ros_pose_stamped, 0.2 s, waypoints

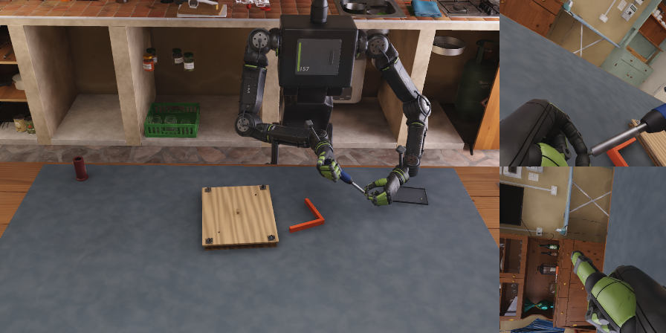R 554 51 257, 71 62 34, 70 -58 -41, 0, tips 65 95 80, 23 40 64, 5 41 70, -11 39 71, -29 44 70. L 476 156 79, 4 -95 -32, -100 -4 2, 0, tips 17 -39 106, 19 -52 108, 6 -43 71, -10 -40 64, -21 -39 57. Base. Camera 1916 -252 1201, -82 0 -57, 0 100 1
right_pose: {position: {x: 0.5541, y: 0.0506, z: 0.2575}, orientation: {x: -0.568, y: -0.076, z: -0.685, w: 0.450}}
right_gripper: {position: 0.0000}
right_thumb: {thumb_x: 0.0648, thumb_y: 0.0952, thumb_z: 0.0800}
right_index: {index_x: 0.0228, index_y: 0.0402, index_z: 0.0643}
right_middle: {middle_x: 0.0049, middle_y: 0.0412, middle_z: 0.0699}
right_ring: {ring_x: -0.0114, ring_y: 0.0390, ring_z: 0.0713}
right_little: {little_x: -0.0289, little_y: 0.0441, little_z: 0.0702}
left_pose: {position: {x: 0.4761, y: 0.1558, z: 0.0787}, orientation: {x: 0.591, y: -0.558, z: 0.416, w: 0.408}}
left_gripper: {position: 0.0000}
left_thumb: {thumb_x: 0.0174, thumb_y: -0.0394, thumb_z: 0.1062}
left_index: {index_x: 0.0190, index_y: -0.0522, index_z: 0.1079}
left_middle: {middle_x: 0.0064, middle_y: -0.0431, middle_z: 0.0711}
left_ring: {ring_x: -0.0102, ring_y: -0.0403, ring_z: 0.0635}
left_little: {little_x: -0.0215, little_y: -0.0391, little_z: 0.0575}
base: {forward: 0.0000, left: 0.0000, turn_left: 0.000}

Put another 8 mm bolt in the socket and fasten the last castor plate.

right_pose: {position: {x: 0.5546, y: 0.0509, z: 0.2581}, orientation: {x: -0.569, y: -0.074, z: -0.684, w: 0.450}}
right_thumb: {thumb_x: 0.0644, thumb_y: 0.0954, thumb_z: 0.0793}
right_index: {index_x: 0.0227, index_y: 0.0413, index_z: 0.0606}
right_middle: {middle_x: 0.0050, middle_y: 0.0428, middle_z: 0.0657}
right_ring: {ring_x: -0.0116, ring_y: 0.0398, ring_z: 0.0665}
right_little: {little_x: -0.0289, little_y: 0.0439, little_z: 0.0688}
left_pose: {position: {x: 0.4765, y: 0.1586, z: 0.0754}, orientation: {x: 0.591, y: -0.560, z: 0.415, w: 0.406}}
left_thumb: {thumb_x: 0.0177, thumb_y: -0.0402, thumb_z: 0.1059}
left_index: {index_x: 0.0191, index_y: -0.0511, index_z: 0.1078}
left_middle: {middle_x: 0.0063, middle_y: -0.0432, middle_z: 0.0713}
left_ring: {ring_x: -0.0103, ring_y: -0.0404, ring_z: 0.0635}
left_little: {little_x: -0.0211, little_y: -0.0390, little_z: 0.0576}
base: {forward: -0.0001, left: 0.0000, turn_left: 0.000}
